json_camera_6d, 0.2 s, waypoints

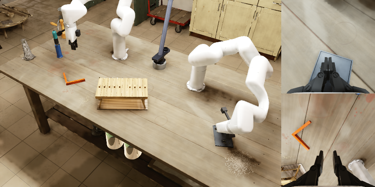R -463 -336 1803, 0 76 65, 19 -64 74, 24. L 451 193 1454, -12 17 98, 98 -12 14, 2. Camera 1126, 0 -76 -65
{"right": {"position": [-0.463, -0.336, 1.803], "rotation": [-0.981, -0.129, 0.145, 0.194, -0.640, 0.744], "gripper": 0.024}, "left": {"position": [0.451, 0.193, 1.454], "rotation": [-0.144, -0.978, 0.151, 0.982, -0.123, 0.144], "gripper": 0.002}}

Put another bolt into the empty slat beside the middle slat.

{"right": {"position": [-0.463, -0.336, 1.803], "rotation": [-0.981, -0.129, 0.145, 0.194, -0.640, 0.744], "gripper": 0.024}, "left": {"position": [0.453, 0.193, 1.454], "rotation": [-0.146, -0.978, 0.151, 0.982, -0.124, 0.144], "gripper": 0.000}}
